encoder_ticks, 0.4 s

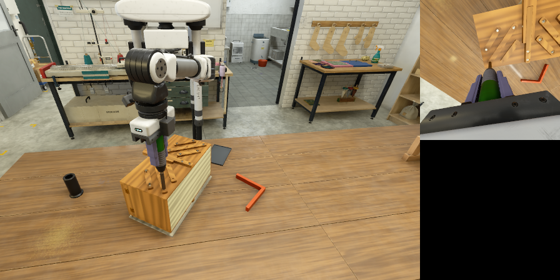R joints -27 102 82 56 -96 -103 89, 888 -26 1052, 1 0 -100, -86 50 -1, 31. Torso joints 628. Base. Camera 1335 30 1380, -83 14 -54, 15 99 2
1746,3213,2986,2689,957,880,3061,31,628,0,0,2048

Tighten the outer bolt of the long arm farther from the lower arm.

1748,3209,2988,2684,956,879,3064,0,627,0,0,2048
